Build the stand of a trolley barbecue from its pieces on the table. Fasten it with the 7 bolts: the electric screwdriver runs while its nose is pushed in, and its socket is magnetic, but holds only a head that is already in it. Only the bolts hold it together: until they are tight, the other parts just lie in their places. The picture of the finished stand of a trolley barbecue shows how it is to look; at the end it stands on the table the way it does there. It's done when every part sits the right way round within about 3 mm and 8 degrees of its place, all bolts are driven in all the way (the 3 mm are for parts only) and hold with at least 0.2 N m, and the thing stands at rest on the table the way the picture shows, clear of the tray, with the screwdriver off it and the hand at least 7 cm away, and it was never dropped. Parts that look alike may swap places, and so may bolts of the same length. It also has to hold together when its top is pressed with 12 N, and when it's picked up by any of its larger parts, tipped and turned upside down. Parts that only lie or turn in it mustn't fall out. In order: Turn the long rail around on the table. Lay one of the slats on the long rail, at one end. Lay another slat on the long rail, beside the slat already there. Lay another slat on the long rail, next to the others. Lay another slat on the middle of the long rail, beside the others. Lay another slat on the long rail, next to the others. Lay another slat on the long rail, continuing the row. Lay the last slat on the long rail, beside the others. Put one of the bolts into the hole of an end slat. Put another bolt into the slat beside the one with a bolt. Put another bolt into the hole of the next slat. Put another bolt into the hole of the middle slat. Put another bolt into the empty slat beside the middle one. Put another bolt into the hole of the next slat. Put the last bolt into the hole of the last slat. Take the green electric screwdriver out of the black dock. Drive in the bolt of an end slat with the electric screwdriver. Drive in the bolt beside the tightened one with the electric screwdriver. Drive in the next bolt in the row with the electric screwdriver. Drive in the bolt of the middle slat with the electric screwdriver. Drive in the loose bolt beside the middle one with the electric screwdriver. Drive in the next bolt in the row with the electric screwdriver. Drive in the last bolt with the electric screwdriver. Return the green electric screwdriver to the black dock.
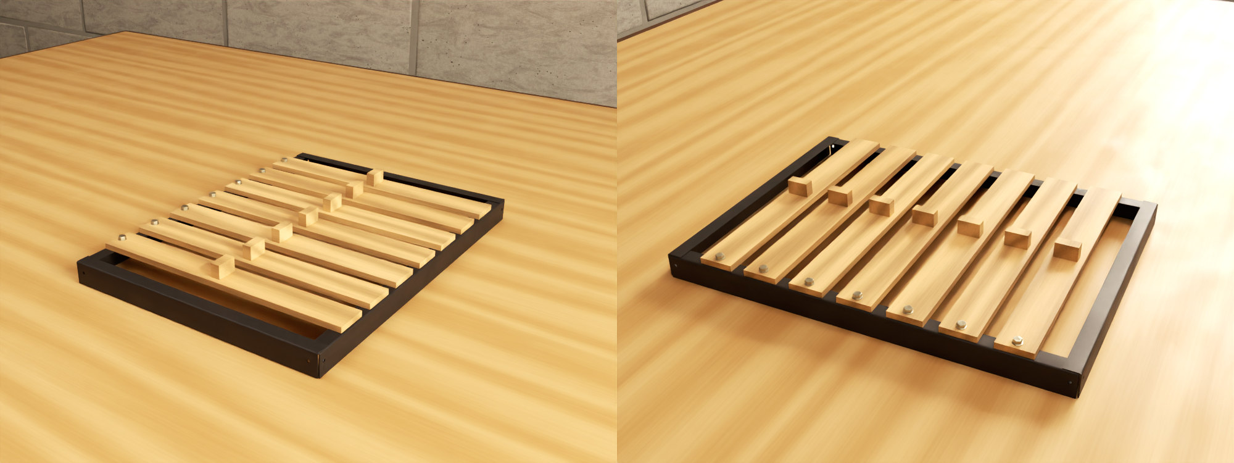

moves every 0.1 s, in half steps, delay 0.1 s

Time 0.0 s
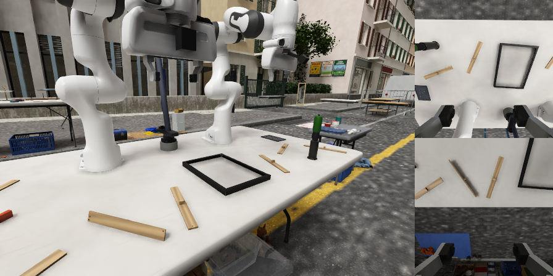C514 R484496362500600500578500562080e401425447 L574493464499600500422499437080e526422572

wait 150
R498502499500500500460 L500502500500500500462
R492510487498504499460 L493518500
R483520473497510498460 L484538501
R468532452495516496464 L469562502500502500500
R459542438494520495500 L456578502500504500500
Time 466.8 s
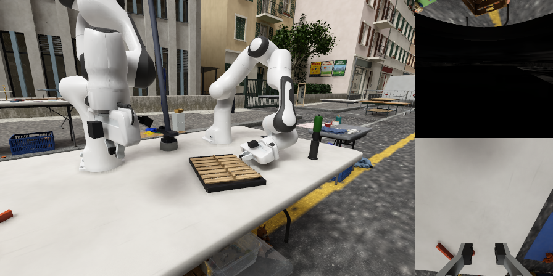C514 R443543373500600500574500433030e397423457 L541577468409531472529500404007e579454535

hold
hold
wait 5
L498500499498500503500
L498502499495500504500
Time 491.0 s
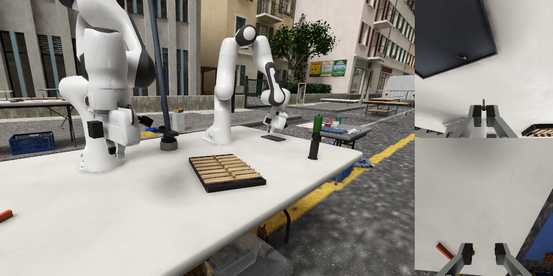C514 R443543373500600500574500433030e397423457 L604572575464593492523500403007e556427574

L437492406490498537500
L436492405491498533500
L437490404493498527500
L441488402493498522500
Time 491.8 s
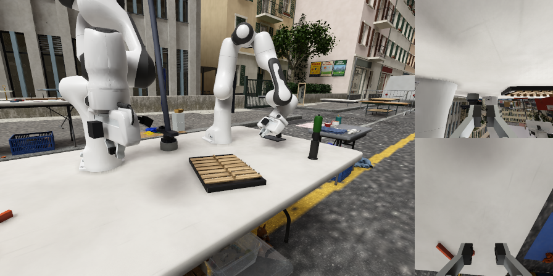C514 R443542373500600500574500433030e397423457 L579567536434573483525501403007e554427564

L439494408495498514500
L439498408494498515500
L439502408494496515500e521512475
L440504406494496518500
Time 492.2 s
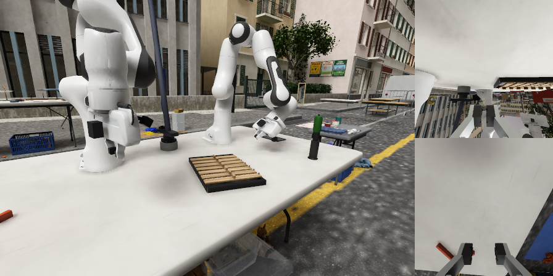C514 R443543373500600500574500433030e397423457 L566566517428566481526501403007e555428558

L441502404492496521500
L440500403492496524500
L437498404492498524500
L438498405491498526500
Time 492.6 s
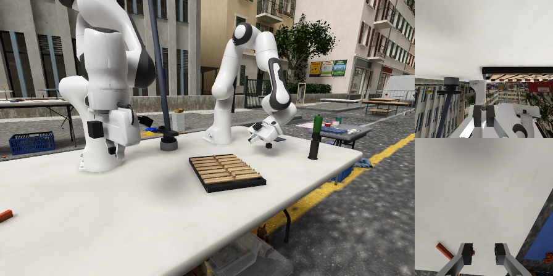C514 R443542373500600499574500433030e397423457 L554566497419554477527501404007e562433551

L443500413491496526500
L446510425491496526500
L454522441493496522500
L462528464494498518500
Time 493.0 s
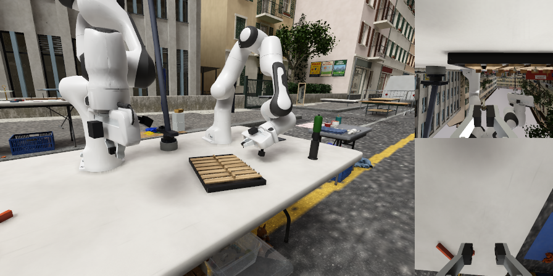C514 R443542373500600499574500433030e397423457 L542567480411538474528500404007e571442543

L475524484496498509500
L486514495
L497504498499498502500
L500500500
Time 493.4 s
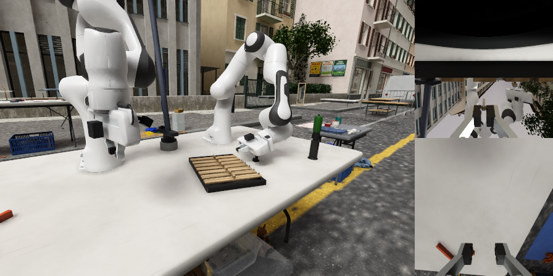C514 R443542373500600499574500433030e397423457 L538571477409532473529500404007e575447541

hold
hold
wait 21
L500502500
L501512498
